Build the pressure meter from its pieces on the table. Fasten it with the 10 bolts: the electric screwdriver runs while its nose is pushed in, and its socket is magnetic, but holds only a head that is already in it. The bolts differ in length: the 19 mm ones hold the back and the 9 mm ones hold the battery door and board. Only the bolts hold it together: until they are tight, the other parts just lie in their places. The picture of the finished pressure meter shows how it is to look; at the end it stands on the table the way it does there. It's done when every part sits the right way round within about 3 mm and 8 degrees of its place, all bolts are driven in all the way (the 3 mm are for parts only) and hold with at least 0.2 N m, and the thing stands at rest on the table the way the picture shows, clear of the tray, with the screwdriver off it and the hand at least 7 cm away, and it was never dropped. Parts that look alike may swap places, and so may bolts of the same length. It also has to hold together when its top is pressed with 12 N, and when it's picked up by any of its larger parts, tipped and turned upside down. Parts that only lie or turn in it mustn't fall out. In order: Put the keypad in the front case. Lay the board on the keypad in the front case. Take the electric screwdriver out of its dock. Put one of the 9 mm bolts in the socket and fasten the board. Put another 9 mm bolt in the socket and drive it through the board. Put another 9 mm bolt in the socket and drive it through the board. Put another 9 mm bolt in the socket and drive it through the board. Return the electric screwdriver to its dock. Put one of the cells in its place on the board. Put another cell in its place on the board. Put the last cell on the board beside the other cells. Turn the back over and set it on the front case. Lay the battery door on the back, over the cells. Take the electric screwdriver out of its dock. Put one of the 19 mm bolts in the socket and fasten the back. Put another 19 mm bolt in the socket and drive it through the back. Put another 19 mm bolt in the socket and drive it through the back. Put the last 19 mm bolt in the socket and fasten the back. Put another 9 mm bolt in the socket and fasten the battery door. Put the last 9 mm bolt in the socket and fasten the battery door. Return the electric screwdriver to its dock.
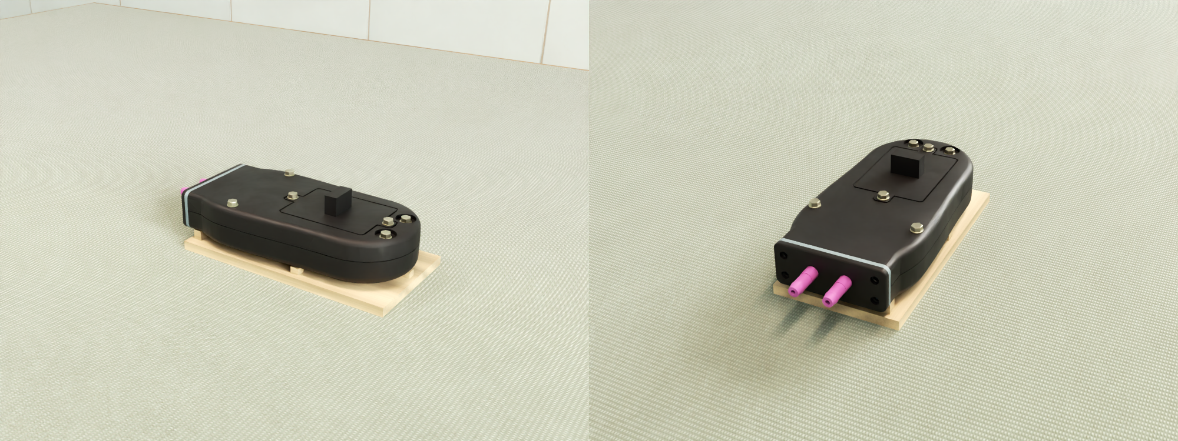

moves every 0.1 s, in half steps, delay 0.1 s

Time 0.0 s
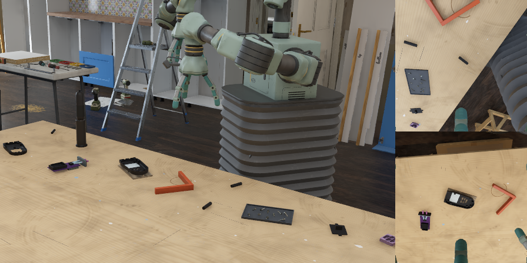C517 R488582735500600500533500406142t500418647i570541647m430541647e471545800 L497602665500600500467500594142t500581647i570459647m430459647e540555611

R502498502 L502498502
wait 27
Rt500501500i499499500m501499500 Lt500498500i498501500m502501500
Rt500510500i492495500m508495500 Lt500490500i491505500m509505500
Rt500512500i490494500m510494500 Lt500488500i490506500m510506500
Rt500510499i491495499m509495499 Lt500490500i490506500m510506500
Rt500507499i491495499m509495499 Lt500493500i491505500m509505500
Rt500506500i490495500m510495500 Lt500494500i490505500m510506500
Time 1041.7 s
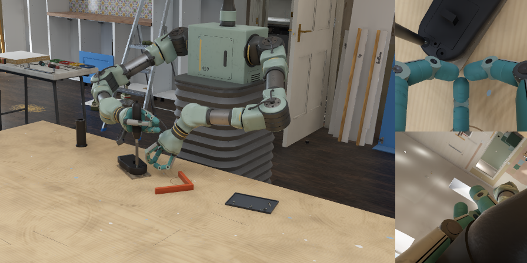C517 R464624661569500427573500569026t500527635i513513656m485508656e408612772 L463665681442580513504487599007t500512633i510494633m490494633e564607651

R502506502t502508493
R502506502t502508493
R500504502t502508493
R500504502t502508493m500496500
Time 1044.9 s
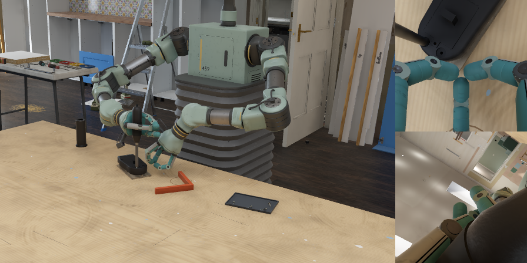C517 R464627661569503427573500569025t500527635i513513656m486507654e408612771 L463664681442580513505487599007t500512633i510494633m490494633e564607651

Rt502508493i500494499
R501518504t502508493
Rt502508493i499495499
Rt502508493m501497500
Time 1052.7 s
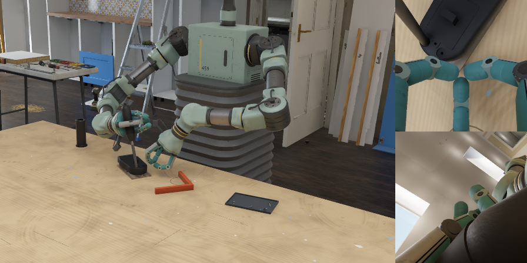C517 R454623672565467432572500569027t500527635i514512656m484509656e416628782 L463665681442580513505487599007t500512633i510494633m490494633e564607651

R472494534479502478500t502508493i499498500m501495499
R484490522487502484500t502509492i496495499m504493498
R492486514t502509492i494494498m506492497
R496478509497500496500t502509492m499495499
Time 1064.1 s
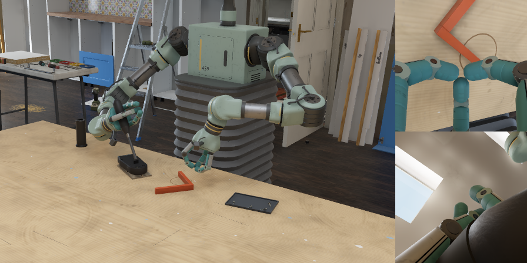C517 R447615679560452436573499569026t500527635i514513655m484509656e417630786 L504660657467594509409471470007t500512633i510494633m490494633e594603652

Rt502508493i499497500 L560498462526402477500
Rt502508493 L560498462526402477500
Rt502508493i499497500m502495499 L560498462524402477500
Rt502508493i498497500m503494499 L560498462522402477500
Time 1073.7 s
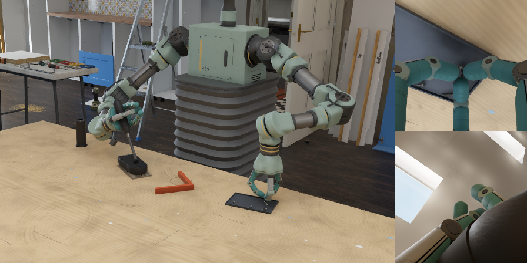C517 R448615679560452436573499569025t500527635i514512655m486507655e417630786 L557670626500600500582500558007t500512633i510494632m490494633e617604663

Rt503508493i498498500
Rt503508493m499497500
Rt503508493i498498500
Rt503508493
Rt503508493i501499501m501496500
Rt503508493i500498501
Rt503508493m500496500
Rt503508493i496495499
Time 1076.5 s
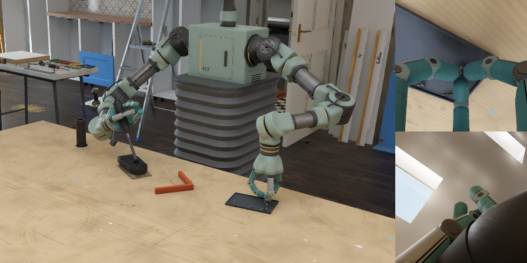C517 R448615679560452436573499569026t500527635i513513655m485508655e417630786 L557670626500600500582500558007t500512633i510494632m490494633e617603663

Rt503508493 L503464483473500497500
Rt503508493i499496499 L503472473460500496500
Rt503508493 L504494477463500497500
Rt503508493 L501514485
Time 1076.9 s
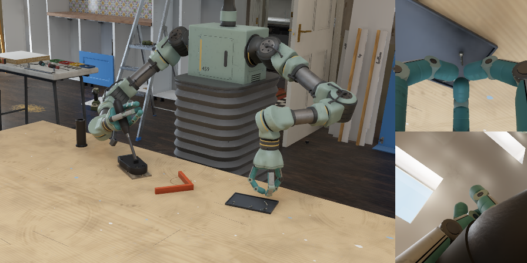C517 R448615679560452436573499569026t500527635i513512655m484509656e417630786 L557665623501599486582507557008t500512633i510494632m490494633e619601663

Rt503508493 L501518496
Rt503508493i499496499 L500514500
Rt503508493m500496499
Rt503508493i498496499
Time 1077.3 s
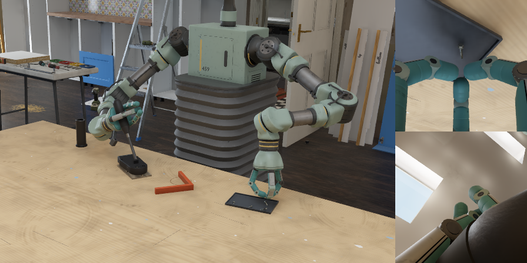C517 R448615679560452436573499569025t500527635i512511655m484509656e417630786 L558668621502598479582511556008t500512633i510494632m490494633e620603664

Rt503508493i500498500m501495499
Rt503508493
Rt503508493
Rt503508493i500497500
Rt503508493
Rt503508493i498496500m500496500
Rt503508493
Rt503508493i499497500
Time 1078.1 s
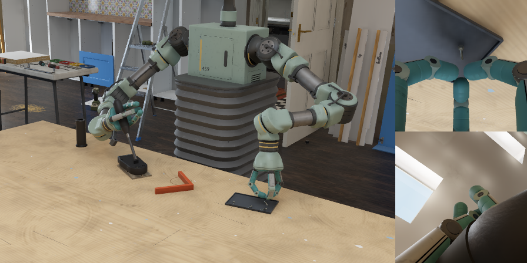C517 R448615679560452436573499569027t500527635i513513656m483509656e417630786 L558668621502598479582511556008t500512633i510494632m490494633e620603664

Rt503508493i500497500
Rt503508493i500498500
Rt503508493i500497500
Rt503508493i498496499
Rt503508493i497495499m502495498
Rt503508493 L500506502500498500500
Rt503508493i498495499 L502520500500494498500
Rt503508493 L502530498500490498500
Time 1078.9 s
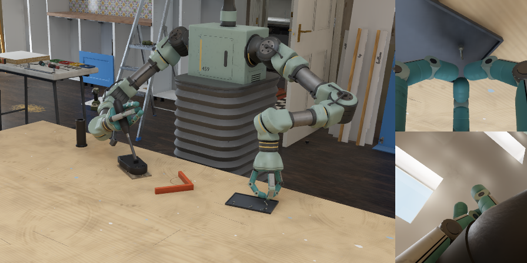C517 R448615679560452436573499569026t500527635i515514656m486507655e417630786 L558669621502598479582511557008t500512633i510494632m490494633e619604664

Rt503508493i497495499m501495499 L502534498500490498500
Rt503508493i497495498 L500528500500492500500
Rt503508493 L500522502
Rt503508493m501496499
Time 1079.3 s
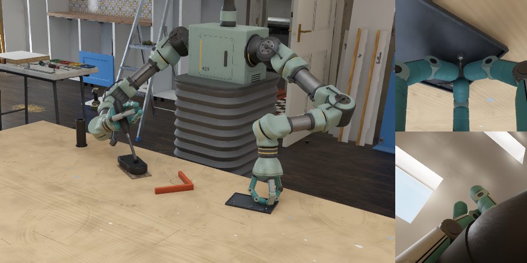C517 R448615679560452436573499569023t500527635i511512655m487506654e417630786 L558674620503598480579510561007t500512633i510494632m490494633e618607665

Rt503508493i498495499 L500506502
Rt503508493i497495499
Rt503508493m500497500 Li501500501
Rt503508493i499496499 Lt500500501i500500501m502501498
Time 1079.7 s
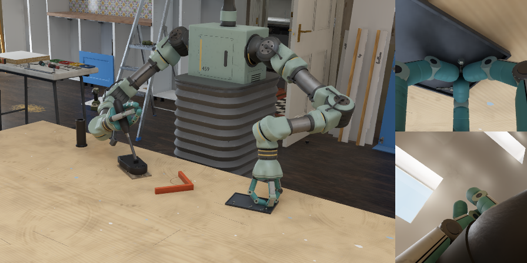C517 R448615679560452436573499569020t500527635i509510654m487506654e417630786 L558674620503598479578510561006t500511632i510494632m490494633e618607665

Rt503508493i500497500m499497500 Lt500498499i497502498m505503496
Rt503508493m498498501 Lt500496498i494503497m508504495
Rt503508493i501497500 Lt500496498i494504496m507504496
Rt503508493i502498501m497499501
Rt503508493m498498500 Lt500499500i499501499m502501499
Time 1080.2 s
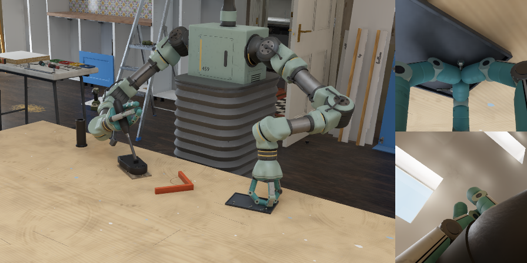C517 R448615679560452436573499569025t500527635i511511655m483509656e417630786 L558675620503598479578510561000t500509630i507496630m494496630e618607665

Rt503508493i503499501m500497499
Rt503508493m501496499
Rt503508493
Rt503508493m501496500
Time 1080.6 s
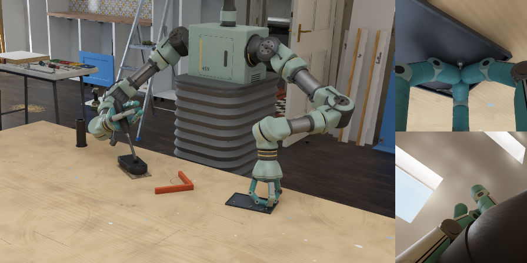C517 R448615679560452436573499569028t500527635i515513656m483509656e417630786 L558675620503598479578510561000t500509630i507496630m494496630e618607665

Rt503508493i499496499 Lt500499501
Rt503508493
Rt503508493i499496499m503495498
Rt503508493i499496500m505493498 Li498501500
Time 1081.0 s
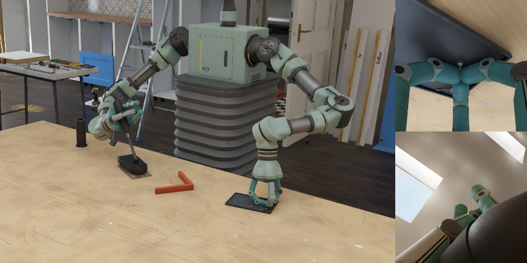C517 R448615679560452436573499569028t500527635i514513655m482510657e417630786 L558675620503598479578510561000t500508630i507495630m494496631e618607665

Rt503508493m503495498
Rt503508493 Lm502502499
Rt503508493i500497500 Lt500499500
Rt503508493m500496500 Li498502499
Rt503508493m501496499
Rt503508493m500496500
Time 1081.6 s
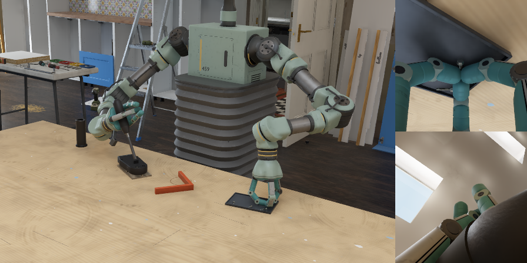C517 R447615679560452436573499569028t500527635i517515657m486508655e417630786 L558675620503598479578510561000t500508630i507496630m494496631e618607665

Rt503508493i497495499m499496500
Rt503508493i496495498
Rt503508493
Rt503508493i497495498 L500500502
Rt503508493i497496498 L500488502
Rt503508493i496495498 L500472502
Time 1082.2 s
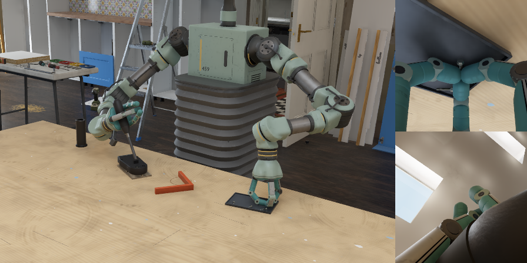C517 R448615679560452436573499569025t500527635i511511654m484508656e417630786 L558675620503598480578510561000t500508631i507496631m494496631e618607665

Rt503508493i497495498 L498454502500508500500
Rt503508493 L494442503500516500500
Rt503508493 L485448509502536500500t500498500m503502498
Rt503508493i500497500 L476464513506554497500
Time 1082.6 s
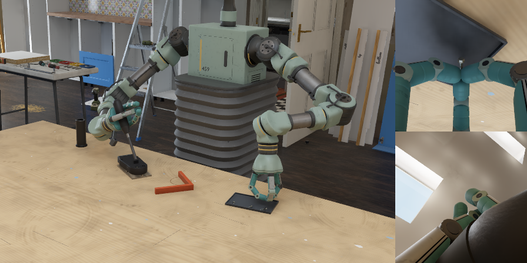C517 R448615679560452436573499569022t500527635i508509652m484508656e417630786 L557668621502598480582510556000t500508631i507496631m494496631e619603664

Rt503508493i501498501 L469476516507574496500
Rt503508493 L463486519509586496500i497502498
Rt503508493 L461488520509592496500
Rt503508493i500497500 L461490520509596496500
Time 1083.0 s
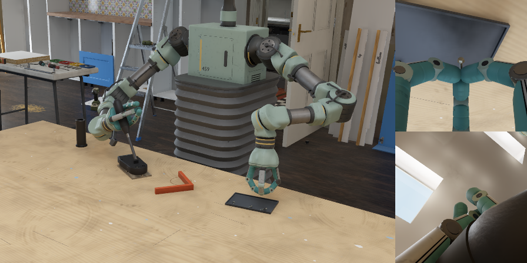C517 R448615679560452436573499569023t500527635i510510654m484508656e417630786 L552665623497599484598506519000t500508631i507496631m494496632e618601662

Rt503508493i501497500m501495499 L459488520510596498500t500498499
Rt503508493i501498501 L460488522508596498500
Rt503508493i501498501 L460488522505596503500
Rt503508493i503499501m500496499 L460488522503598506500
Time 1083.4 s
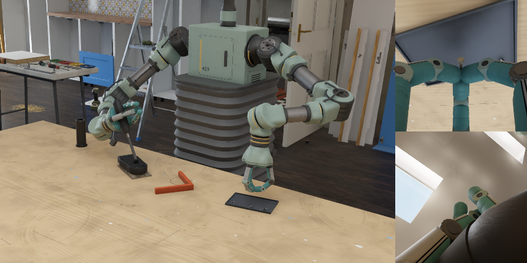C517 R448615679560452436573499569025t500527635i513513656m485508655e417630786 L545664626492599492595505469000t500508631i507496631m494496632e615600659

Rt503508493i503498500 L459490520502598508500
Rt503508493i503498500 L459488518500598508500
Rt503508493i501497500m500496499 L457488519500596508500
Rt503508493i499496500m501496499 L457488521500596510500
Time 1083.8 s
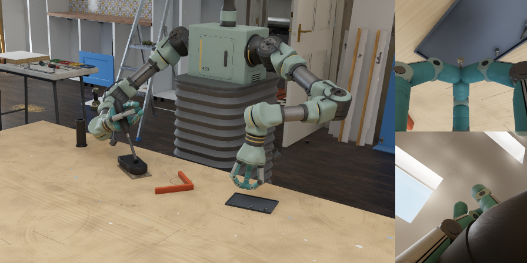C517 R448615679560452436573499569027t500527635i516514656m486507655e417630786 L539663629485599498567509426000t500508631i507496631m494496632e612599658

Rt503508493i497495499 L458488523498596511500
Rt503508493m501496499 L460488522496596513500
Rt503508493i497495499 L460490522493596518500
Rt503508493 L460492522492596520500
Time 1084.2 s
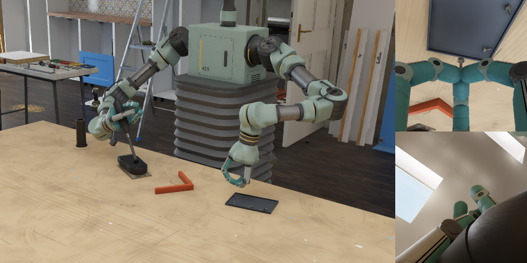C517 R448615679560452436573499569024t500527635i514513656m488506654e417630786 L531662632480598507516510402000t500508631i507496631m494496632e609598656

Rt503508493 L460492522492596522500
Rt503508493 L460492522490596522500
Rt503508493i499496499m499497500 L460492522490594522500
Rt503508493 L459492520488594523500
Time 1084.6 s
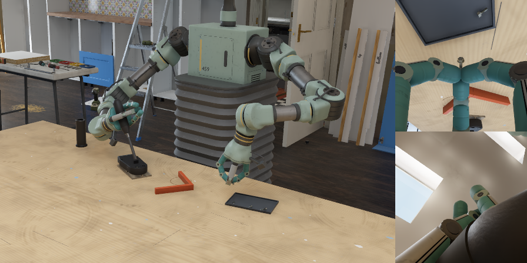C517 R448615679560452436573499569024t500527635i513513655m487506654e417630786 L525661636474595514466504406000t500508631i507496631m494496632e606598654

Rt503508493i499496499 L459492520487592525500
Rt503508493i499496499m499497500 L459490518485592527500
Rt503508493 L459488520483592530500
Rt503508493m499497501 L461488520482590532500
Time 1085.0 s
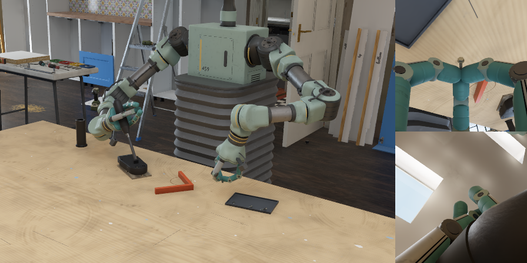C517 R447615679560452436573499569023t500527635i512512655m487507654e417630786 L519660638470593520430493429000t500508631i507496631m494496632e602598653

Rt503508493i499496500m499497501 L461488520482590534500
Rt503508493m497498501 L459488518482590534500
Rt503508493i500497500m501496499 L459488520481590536500
Rt503508493i500497500m503494499 L459490518479588537500
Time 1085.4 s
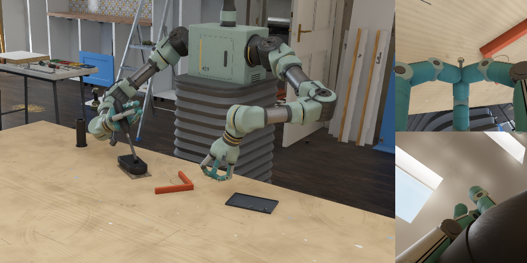C517 R448615679560452436573499569027t500527635i512512655m482510657e417630786 L513658641465590527408473470000t500508631i507496631m494496632e598599652

R510490500501494504500t503508493m505493498 L459490520477586539500
R524482495502488508500t503509492i500497500m500496499 L460490522476584541500
R543472492500482512500t503509492m505493498 L460490522474584544500
R557466489501476516500t503509493i500497500m499496499 L458490523474582546500
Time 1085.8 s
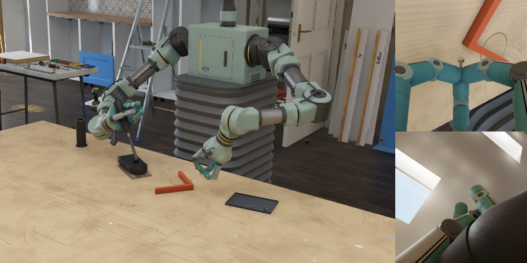C517 R451613678565454440568501573026t500527635i514513656m485508656e416628784 L506657644460585534415451522000t500508631i507496631m494496632e595600651

R565462489502472518500t503508493i499496499m505493497 L458490523474582546500
R567458489502470520500t503509492m504493497 L457492521474582546500
R569456487502470520500t503510491m497496499 L457492519472582546500
R569456487502470520500t503509492i499496499m495497499 L457492519469580549500
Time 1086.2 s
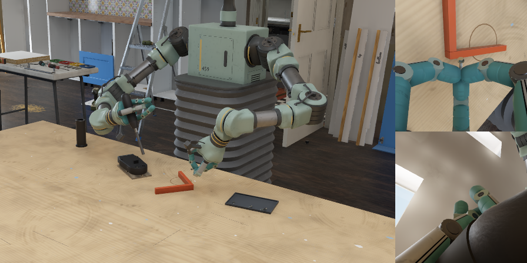C517 R462608676578461450556507582024t500527635i513512655m486508655e413623777 L499656647456580541447440560000t500508631i507496631m494496632e590601650

R571456486502470520500t503509492m495498499 L459490520467576551500
R571456486504468520500t503509493m496497499 L461490520468574555500
R571456486502468520500t503508493i499496499m500495497 L461488520468574555500
R570458484502470520500t503509492i500497500m497497499e503438422 L460488522468574557500
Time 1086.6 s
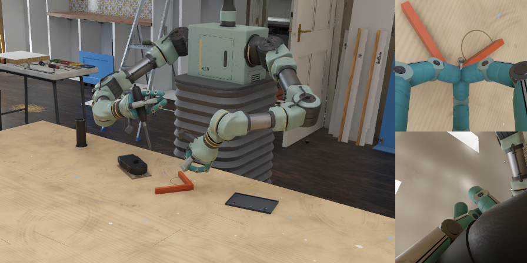C517 R471603674587468462543510590023t500525637i511512654m486507654e412616767 L493655650452575546486442580000t500508631i507496631m494496632e586603650

R571460486502470520500t503509492m497497499 L454488527466572556500
R569462487502472520500t503509492i501497501 L448488535468568553500
R559476488502476518500t503509492i500496500m496498500 L438488549476554541500
R547494491501482514500t503508493i500496500m498498500 L432486560485534527500
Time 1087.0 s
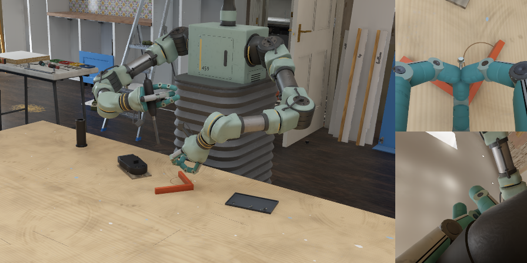C517 R482598672594477476528513595026t500527635i513513656m484507653e414607756 L486654654450570552531459586000t500508631i507496631m494496632e580605650

R531512492t503508493m497499501 L439486561
R519522494501494506500t503508493i501497500m499498501 L450486555
R510520498t503508493i499496499 L468488537
Rt503508493m500498500 L482490522498500500500
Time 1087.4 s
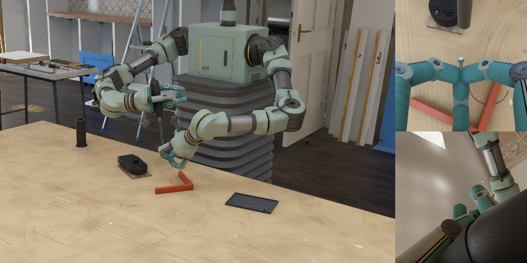C517 R486601671596480480523513597027t500527635i514513656m483508655e416606752 L477652662450568553539463584000t500508631i507496631m494496632e575607651

Rt503508493i500496499m501498500 L494494509
Rt503508493i500496499
Rt503508493m501497500
Rt503508493i499496499m501497500
Rt503508493i500497500
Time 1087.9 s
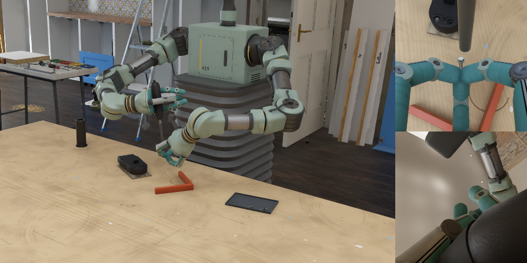C517 R486602671596481480522513597026t500527635i512512655m484509655e416607752 L476652663450568553539464585000t500508631i507496631m494496632e574607651

Rt503508493
Rt503508493m502496500
Rt503508493
Rt503508493i499496500
Rt503508493m500497500
Rt503508493i499497500m502495499
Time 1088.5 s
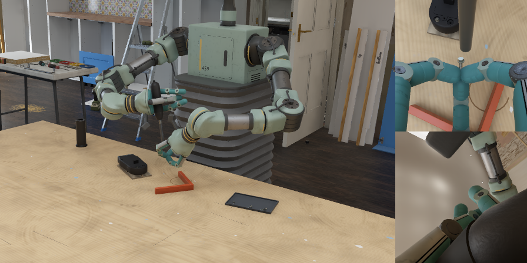C517 R486602671596481480522513597028t500527635i513512655m482510657e416607752 L476652663450568553539464585000t500508631i507496631m494496632e574607651

Rt503509492m503494499
Rt503509492i499497500m504494498
Rt503508493i500497500
Rt503508493i501498500m502495499
Rt503508493i498496499m502494498
